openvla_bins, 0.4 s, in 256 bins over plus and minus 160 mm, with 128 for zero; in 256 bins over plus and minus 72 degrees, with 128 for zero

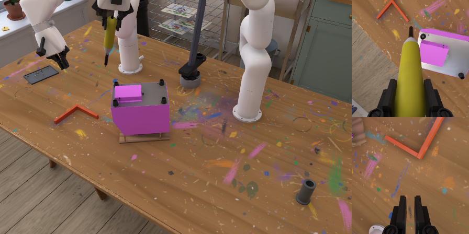R -481 -231 1363, 35 84 40, -92 23 32, 10. L -212 -314 1056, -21 76 62, 94 -1 34, 33. Camera 928, 1 -75 -66

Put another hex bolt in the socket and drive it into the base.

94 122 163 149 171 158 30 128 126 143 109 160 141 0
